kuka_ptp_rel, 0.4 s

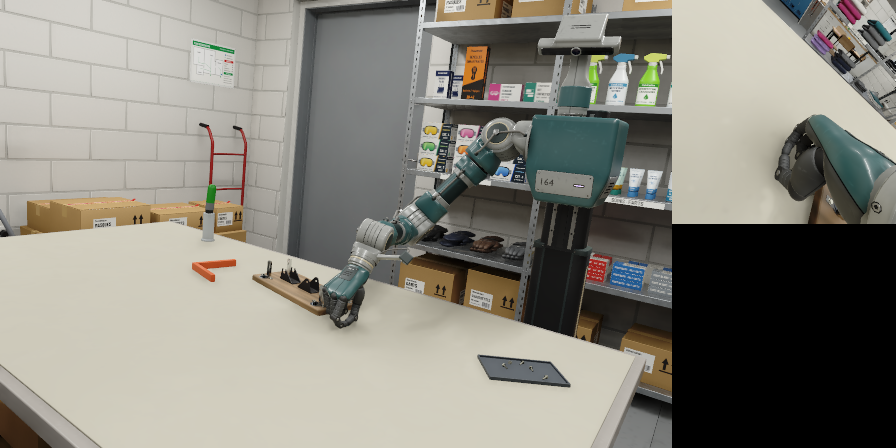R joints 18 35 -19 89 26 -60 20, 584 -275 -5, 0 0 -100, 100 -4 0, 0, tips 18 40 105, 19 54 106, 6 45 64, -10 43 57, -22 41 52. Torso joints 700. Base. Camera 1480 337 420, -79 -58 -18, -60 79 9

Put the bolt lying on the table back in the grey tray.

PTP_REL {A1 0.32, A2 0.71, A3 0.43, A4 2.06, A5 0.53, A6 -2.12, A7 0.43}
SET_index({index_x 0.3, index_y -1.0, index_z 0.2})
